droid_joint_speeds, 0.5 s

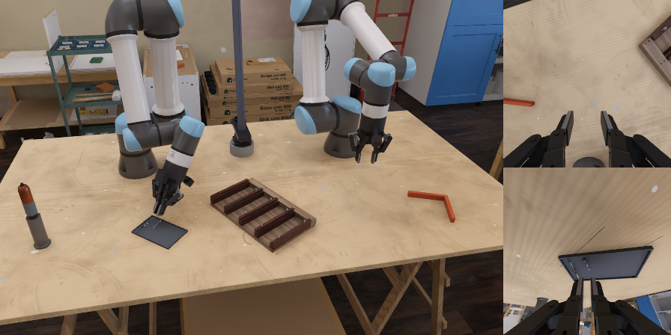R joints 11 4 150 171 120 58, 409 -336 823, 34 -45 -83, 78 62 -1, 10. L joints -8 -15 126 112 89 -23, 430 330 952, 0 0 -100, -26 -97 0, 40. Camera 1469 -268 1615, -83 18 -53, 20 98 1

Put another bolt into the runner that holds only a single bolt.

[-0.01, 0.15, 0.04, 0.22, 0.02, -0.04, 0.88, 0.00, 0.00, 0.00, 0.00, 0.00, 0.00, 0.53]
